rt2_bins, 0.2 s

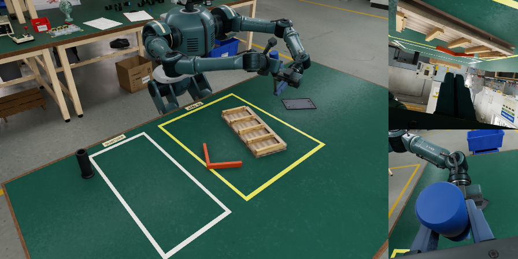R 562 30 1036, -15 92 -37, 98 17 3, 35. L 559 74 889, 8 -90 -43, 100 9 0, 2. Base. Camera 1223 -915 1535, -63 49 -60, 62 78 -1

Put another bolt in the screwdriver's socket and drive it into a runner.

0 128 128 127 128 128 128 252 128 128 128 128 128 128 255 128 128 128
